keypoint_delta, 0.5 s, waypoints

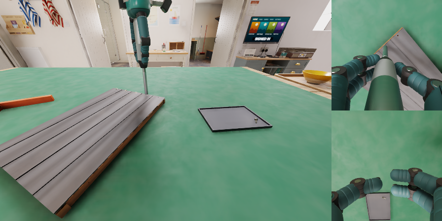R 402 16 221, 0 100 0, 12 0 -99, 10, tips 0 -14 130, 12 13 131, -12 13 131. L -64 44 344, 0 100 -1, 35 -1 -94, 19, tips 0 18 145, 12 -18 146, -12 -19 146. Base. Camera 178, 0 54 84, 100 0 0

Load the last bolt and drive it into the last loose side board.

R500500501499501503500500494t500499500i500499500m500500500 L500507499495500516505500489t500473487i500524489m500523490 B500500500
